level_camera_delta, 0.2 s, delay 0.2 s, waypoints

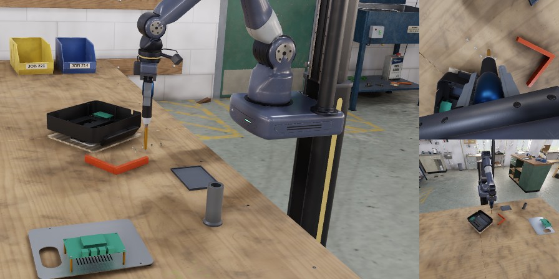R -151 496 1718, -2 100 0, 6 0 -100, 35. Base. Camera 664, 3 33 94, 100 -8 0

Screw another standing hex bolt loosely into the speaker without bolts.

R501463501500500500465 B500500500
